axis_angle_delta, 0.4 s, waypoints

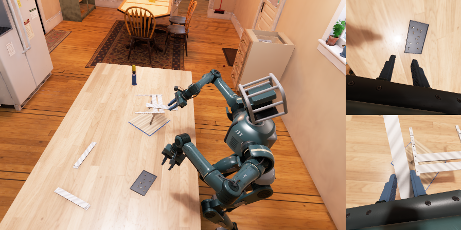R 511 -230 232, 66 0 -75, 22 -96 19, 30. L 505 230 198, 29 -1 -96, 85 -46 26, 35. Base. Camera 536 984 1180, -3 -77 -64, -100 -3 9

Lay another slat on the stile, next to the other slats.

right position: 0.0 0.0 0.0; gripper: 2.0
left position: 0.0 0.0 0.0
base: 0.0 2.2 0.0
